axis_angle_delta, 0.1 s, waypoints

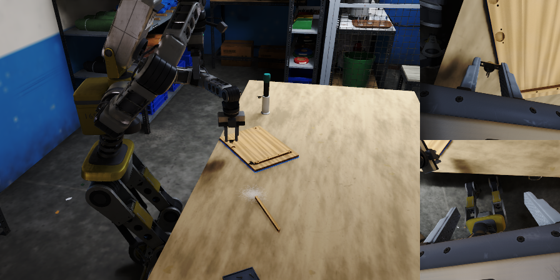R 320 -118 492, 0 -1 -100, 1 -100 1, 110. L 435 132 82, 0 0 -100, 100 5 0, 32. Base. Camera 392 -1236 888, -3 86 -51, 100 2 -4

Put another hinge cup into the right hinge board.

right position: 0.0 0.0 0.0
left position: -0.3 2.2 -0.6; rotation: -0.01 0.00 -1.00 14.0; gripper: 2.3
base: 0.0 0.0 0.0
